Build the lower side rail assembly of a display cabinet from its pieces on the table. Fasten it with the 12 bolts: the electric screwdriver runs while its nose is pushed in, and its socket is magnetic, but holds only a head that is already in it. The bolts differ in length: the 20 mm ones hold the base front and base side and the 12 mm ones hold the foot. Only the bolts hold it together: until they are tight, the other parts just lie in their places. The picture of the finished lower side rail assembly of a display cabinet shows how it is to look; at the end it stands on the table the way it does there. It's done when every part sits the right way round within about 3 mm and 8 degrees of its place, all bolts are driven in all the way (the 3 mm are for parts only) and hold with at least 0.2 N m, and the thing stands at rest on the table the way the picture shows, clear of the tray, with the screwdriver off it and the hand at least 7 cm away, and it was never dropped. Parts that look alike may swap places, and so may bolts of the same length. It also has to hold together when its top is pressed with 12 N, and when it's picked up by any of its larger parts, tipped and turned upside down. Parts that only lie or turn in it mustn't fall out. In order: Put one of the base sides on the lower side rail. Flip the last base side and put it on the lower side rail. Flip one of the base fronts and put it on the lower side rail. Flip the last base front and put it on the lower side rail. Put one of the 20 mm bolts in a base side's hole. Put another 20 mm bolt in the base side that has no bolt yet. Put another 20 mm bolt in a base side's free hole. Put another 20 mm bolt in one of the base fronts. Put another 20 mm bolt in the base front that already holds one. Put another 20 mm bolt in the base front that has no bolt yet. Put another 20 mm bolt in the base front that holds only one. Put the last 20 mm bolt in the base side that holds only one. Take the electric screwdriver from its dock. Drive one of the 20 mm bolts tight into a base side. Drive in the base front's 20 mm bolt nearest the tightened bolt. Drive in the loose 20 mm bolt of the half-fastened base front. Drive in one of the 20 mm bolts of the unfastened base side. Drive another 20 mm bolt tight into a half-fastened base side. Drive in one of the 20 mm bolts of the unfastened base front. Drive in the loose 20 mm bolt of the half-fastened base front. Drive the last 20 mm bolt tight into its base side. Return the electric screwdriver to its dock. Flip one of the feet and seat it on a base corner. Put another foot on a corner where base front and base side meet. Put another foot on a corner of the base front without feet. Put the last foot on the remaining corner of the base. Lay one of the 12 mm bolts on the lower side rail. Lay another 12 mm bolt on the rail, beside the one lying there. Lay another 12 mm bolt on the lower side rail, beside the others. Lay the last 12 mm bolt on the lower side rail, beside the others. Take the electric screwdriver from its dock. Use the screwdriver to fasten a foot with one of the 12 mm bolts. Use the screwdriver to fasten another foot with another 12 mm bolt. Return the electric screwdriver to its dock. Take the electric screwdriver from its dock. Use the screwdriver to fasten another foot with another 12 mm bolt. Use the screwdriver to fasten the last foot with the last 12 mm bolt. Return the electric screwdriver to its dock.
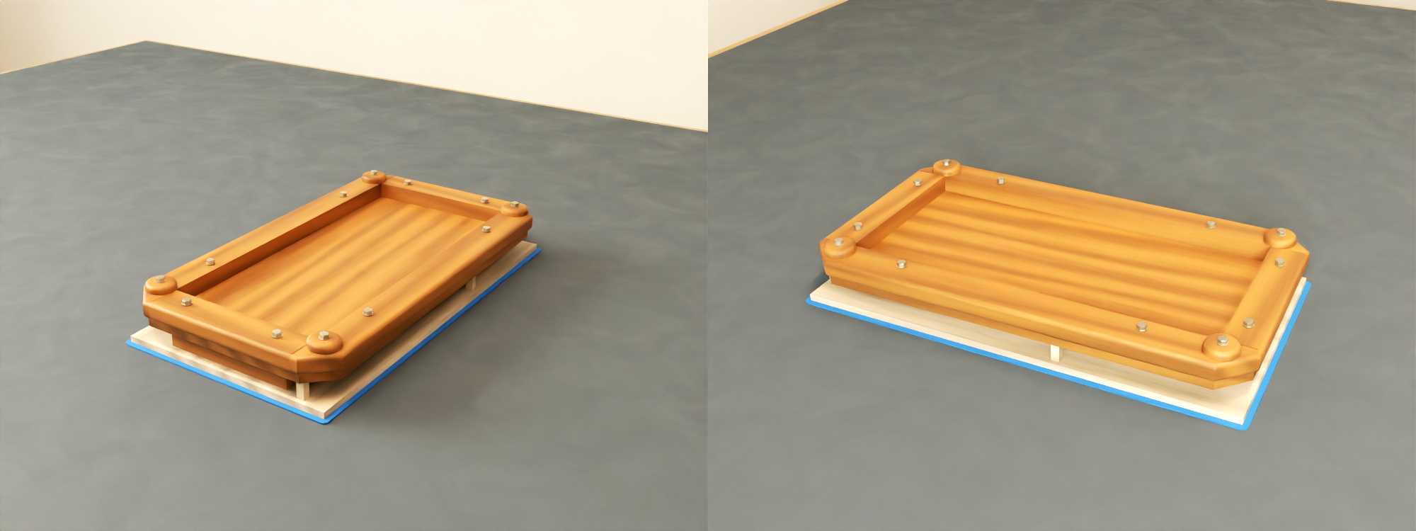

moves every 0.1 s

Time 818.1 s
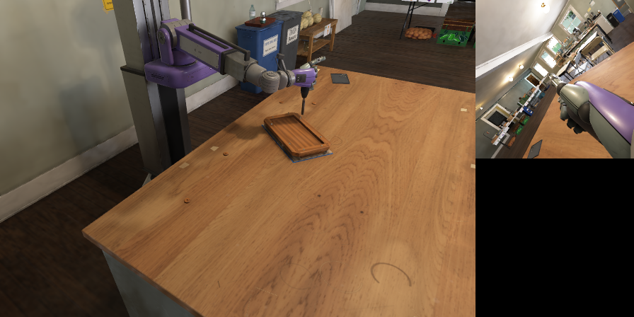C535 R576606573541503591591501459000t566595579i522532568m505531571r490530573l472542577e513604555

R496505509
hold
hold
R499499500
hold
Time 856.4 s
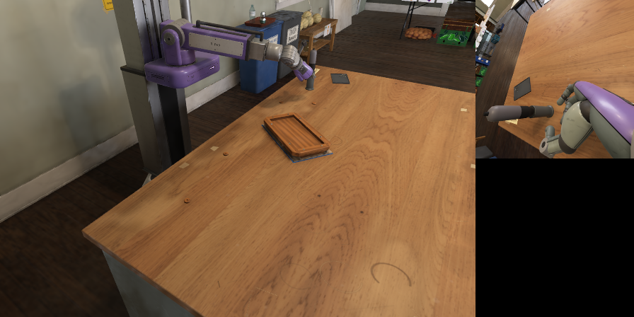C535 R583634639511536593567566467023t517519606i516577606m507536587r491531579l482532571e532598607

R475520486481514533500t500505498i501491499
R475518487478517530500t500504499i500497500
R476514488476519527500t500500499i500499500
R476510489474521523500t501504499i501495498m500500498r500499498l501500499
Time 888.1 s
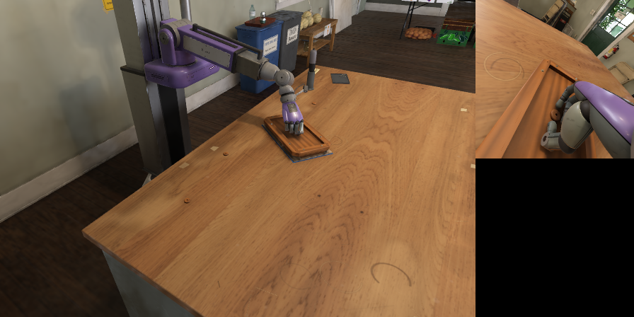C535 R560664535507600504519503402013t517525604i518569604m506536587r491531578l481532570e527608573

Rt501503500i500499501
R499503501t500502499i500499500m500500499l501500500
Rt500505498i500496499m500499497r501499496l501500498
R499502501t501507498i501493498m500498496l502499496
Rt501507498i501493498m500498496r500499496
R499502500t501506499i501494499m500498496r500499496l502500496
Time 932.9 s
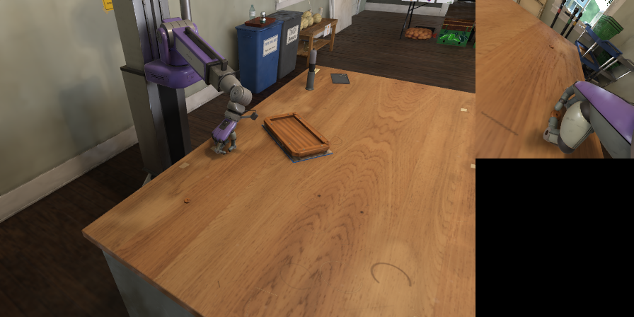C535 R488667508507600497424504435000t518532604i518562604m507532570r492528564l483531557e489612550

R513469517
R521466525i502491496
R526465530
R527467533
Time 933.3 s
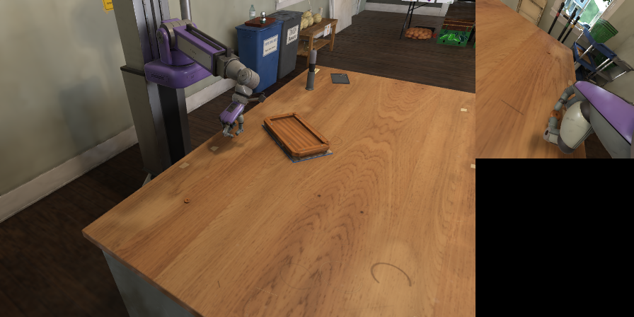C535 R496654518507600497424503435000t518532604i519562604m507532570r492528564l483531557e494601558

R529471535
R531476537
R533485539
R535494541
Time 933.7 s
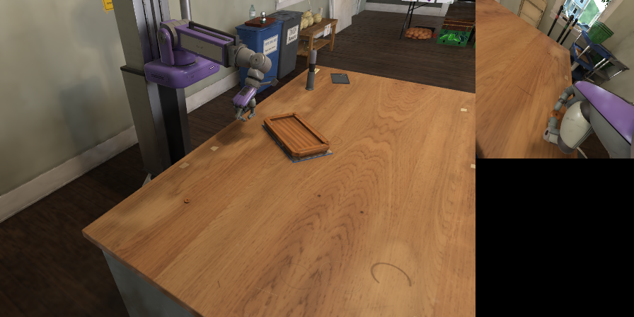C535 R507645531507600497424503435000t518532604i519562605m507532570r492528564l483531557e504593571

R536503542
R535509542
R533514541
R532517539
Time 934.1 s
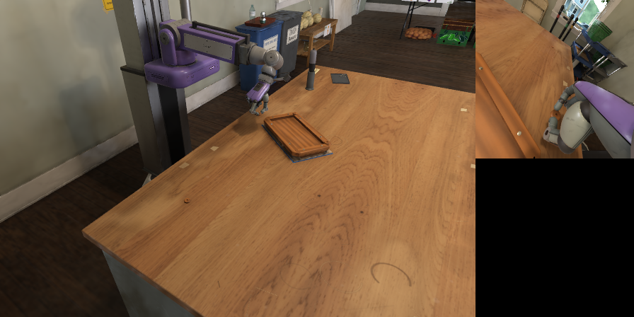C535 R523649551507600497424503435000t518532604i519562605m507532570r492528564l483531557e516595584

R528519534
R523517528
R514516517i501491495
R507515508
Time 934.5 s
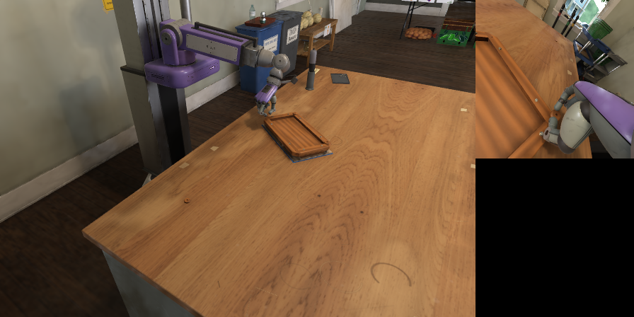C535 R531656561507600497424503435000t518532605i519562604m507532570r492528564l483531557e524601593

R502510502
R500504500
R499500499500500500500
hold
hold
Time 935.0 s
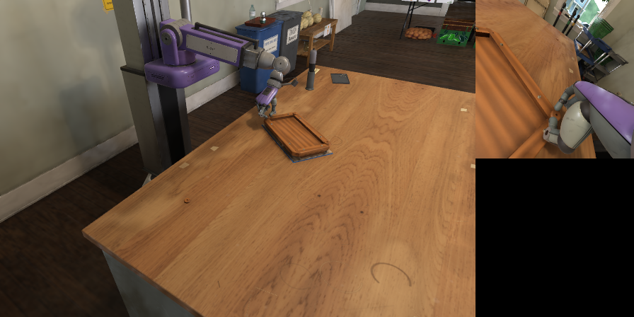C535 R532658561507600497424503435000t518532605i518562604m507532570r492528564l483531557e525603593

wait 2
R499500500i501492496
R498502499
R498504498
R498504498
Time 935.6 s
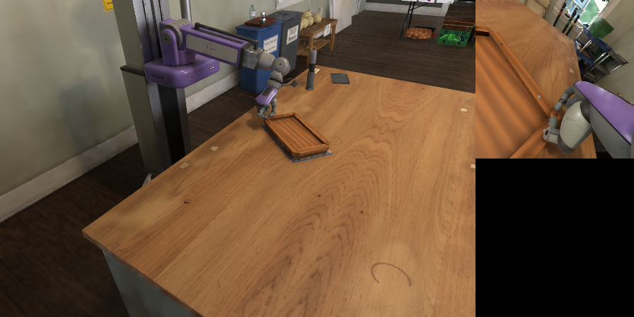C535 R531659560507600497424503435000t518532605i518562605m507532570r492528564l483531557e524604593

hold
R499501500
R499501500t500505497i501495497
Rt500501499i500499499r500500499
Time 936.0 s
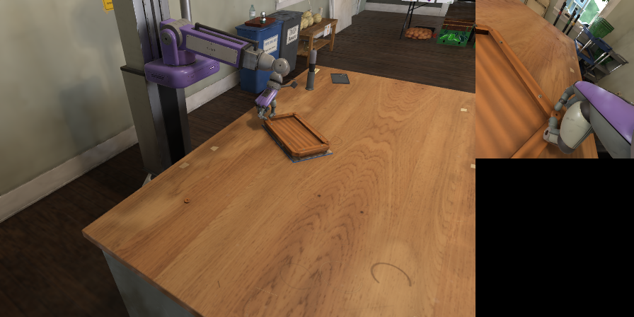C535 R531660560507600497424503435000t518532605i518562605m507532570r492528564l483531557e524605593

Rt500499500i500501500r500500501
Rr499500500
Rt500498500i500501501r500500499
Ri500502501m500500505r500500503l500500502
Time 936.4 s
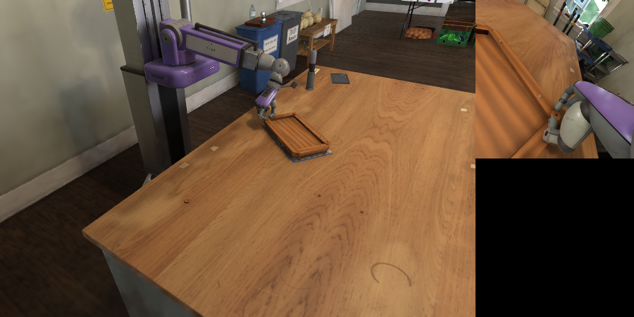C535 R531660560507600497424503435001t518531604i518563605m507532570r492528564l483531557e524605593

Rt500498500i500503501m500502509r500501506l500499505
Rt500498500i499504501l500499505
Ri499504501m500501505r500501505l499500506
Ri499504500
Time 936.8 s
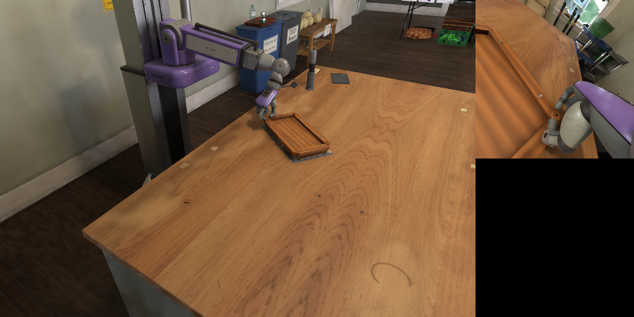C535 R531660560507600497424503435006t518529604i518566605m507534578r492529571l483530562e524605593

Rt500498500i499504500
Ri499504500m499501503r499501503l500501503
Rt500498500i500501500r499501504l500501504
R499498500t500497500i500501500m500501505l500501502
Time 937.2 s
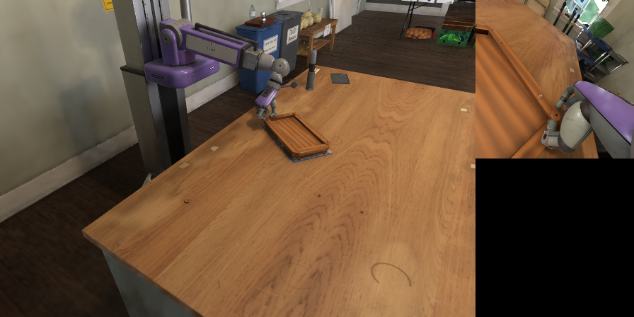C535 R531660560507600497424503435010t518527604i517570605m506534581r491530575l482531567e524605593

R499497500t499497500m500501503r500501503l500501502
R500494500t499498500m500501503l500501502
R500492499m500501503l500501503
R499491499t500501500m500501503
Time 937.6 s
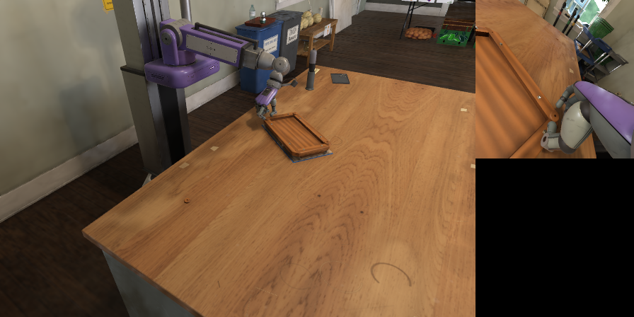C535 R531659560507600497424504435014t517524604i517571605m506535585r491531577l482532569e524603593

R499492500
R499495500
hold
hold
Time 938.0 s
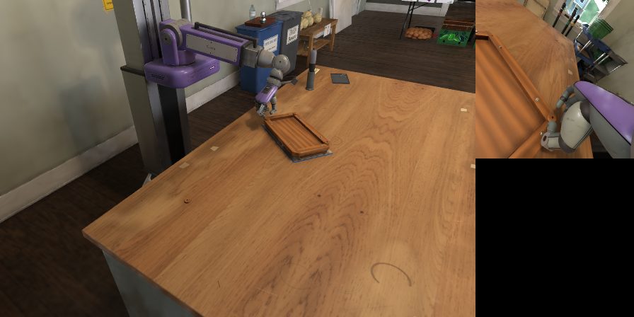C535 R531656560507600497424503435013t517525604i517571605m507536587r491531578l482532570e524602593

hold
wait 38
R498496498
R494488492
R488482482
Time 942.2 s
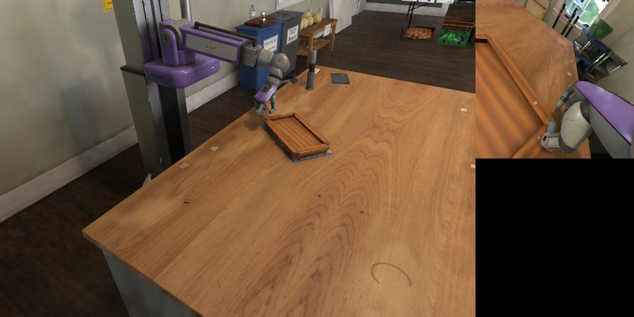C535 R530654558507600497424504435013t517525604i517571605m507536587r491531578l482532570e523600592

R480483469
R474487459
R471489454
R470490454
